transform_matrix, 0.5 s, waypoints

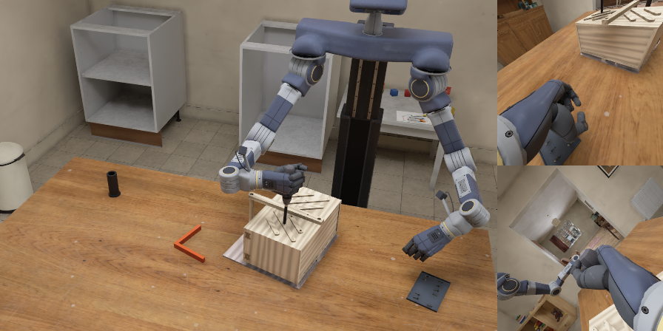R 498 -117 350, -71 70 4, 70 70 12, 0, tips 35 64 103, 20 38 68, 6 36 68, -9 33 63, -22 31 61. L 459 243 87, -29 -30 -91, -71 70 0, 4, tips 17 -33 106, 18 -61 108, 6 -43 74, -10 -40 66, -21 -39 59. Base. Camera 1864 80 1230, -81 -23 -53, -28 96 2
right matrix: -0.054 0.703 -0.710 0.498 -0.109 0.702 0.704 -0.117 0.993 0.115 0.038 0.350; gripper: 0.000; thumb: 0.035 0.064 0.103; index: 0.020 0.038 0.068; middle: 0.006 0.036 0.068; ring: -0.009 0.033 0.063; little: -0.022 0.031 0.061
left matrix: -0.641 -0.710 -0.292 0.459 -0.644 0.704 -0.299 0.243 0.418 -0.003 -0.909 0.087; gripper: 0.004; thumb: 0.017 -0.033 0.106; index: 0.018 -0.061 0.108; middle: 0.006 -0.043 0.074; ring: -0.010 -0.040 0.066; little: -0.021 -0.039 0.059
base: 0.000 0.000 0.000

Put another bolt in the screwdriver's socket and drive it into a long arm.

right matrix: -0.044 0.702 -0.711 0.498 -0.121 0.703 0.701 -0.116 0.992 0.117 0.054 0.346; thumb: 0.034 0.064 0.102; index: 0.021 0.045 0.060; middle: 0.005 0.044 0.060; ring: -0.010 0.043 0.053; little: -0.023 0.041 0.048
left matrix: -0.640 -0.710 -0.292 0.459 -0.644 0.704 -0.299 0.243 0.418 -0.003 -0.908 0.087; middle: 0.006 -0.044 0.074; ring: -0.010 -0.040 0.065; little: -0.022 -0.039 0.059
